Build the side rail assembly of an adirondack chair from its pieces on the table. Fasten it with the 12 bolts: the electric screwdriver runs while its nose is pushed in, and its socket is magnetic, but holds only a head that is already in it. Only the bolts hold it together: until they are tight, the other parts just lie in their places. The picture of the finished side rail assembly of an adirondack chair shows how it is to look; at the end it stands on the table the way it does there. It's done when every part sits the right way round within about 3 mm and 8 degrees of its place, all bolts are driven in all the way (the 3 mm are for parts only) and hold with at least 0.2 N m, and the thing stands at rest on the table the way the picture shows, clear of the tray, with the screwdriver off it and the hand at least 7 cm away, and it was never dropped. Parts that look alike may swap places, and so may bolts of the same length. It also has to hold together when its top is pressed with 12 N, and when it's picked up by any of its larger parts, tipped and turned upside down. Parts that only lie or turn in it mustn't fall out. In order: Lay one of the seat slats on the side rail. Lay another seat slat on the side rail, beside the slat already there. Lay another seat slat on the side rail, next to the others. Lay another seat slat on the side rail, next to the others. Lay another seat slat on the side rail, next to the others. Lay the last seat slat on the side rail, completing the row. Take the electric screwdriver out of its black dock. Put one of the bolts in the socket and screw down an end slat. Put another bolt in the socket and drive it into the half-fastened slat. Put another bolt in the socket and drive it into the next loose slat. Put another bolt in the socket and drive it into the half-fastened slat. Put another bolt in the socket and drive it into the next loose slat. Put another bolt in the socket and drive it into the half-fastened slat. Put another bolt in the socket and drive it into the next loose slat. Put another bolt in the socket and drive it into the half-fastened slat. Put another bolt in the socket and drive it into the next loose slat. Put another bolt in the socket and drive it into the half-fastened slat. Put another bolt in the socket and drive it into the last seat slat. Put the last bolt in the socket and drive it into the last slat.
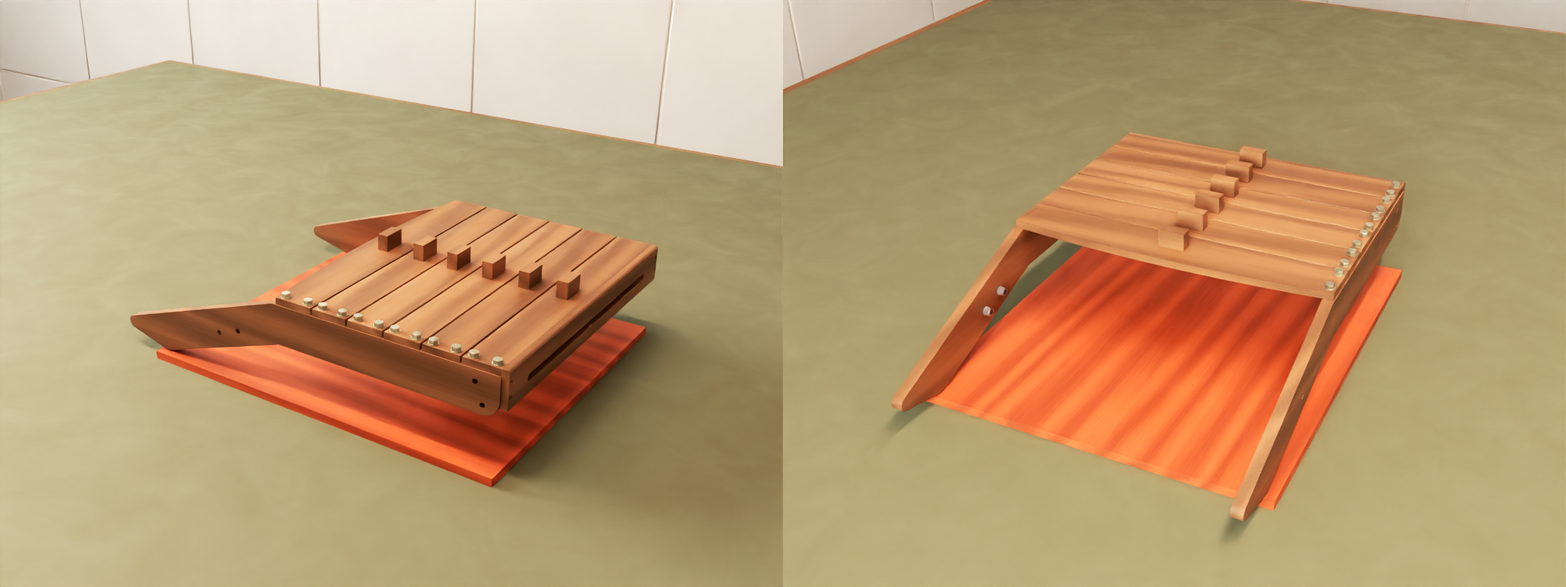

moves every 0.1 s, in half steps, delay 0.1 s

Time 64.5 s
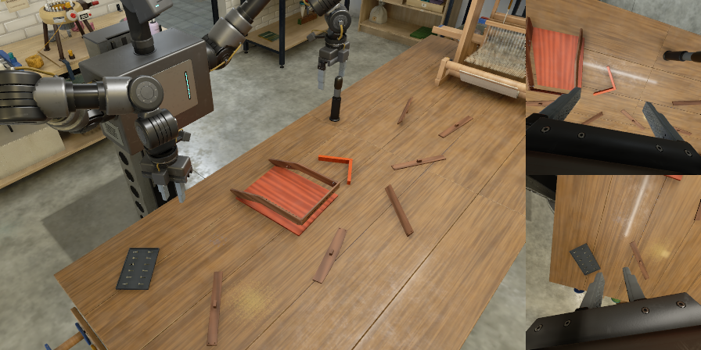C541 R439679434500600500598500479034e378595419 L554668564500600500567500575110e521588615

R533498516500492500500 L498500545500494500500 B500500538
R532500515500492500500 L494500544500492500500 B500500547
R530500516500492500500e531492518 L492500541500492500500 B500500553
R529500517500492500500 L489500542500492500500 B500500560
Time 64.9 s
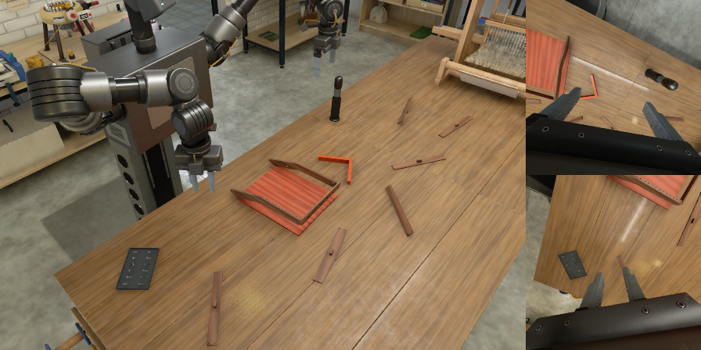C541 R458679443500600501600500496034e398594420 L550668591500600500554500584110e511590635

R526498517498494501500 L489500539500494500500 B500500564
R523498517500494500500 L488500534500494500500 B500500570
R520500516500494498500 L488500529500494500500 B500500574
R517500516500494498500 L486498526500494500500 B500500578
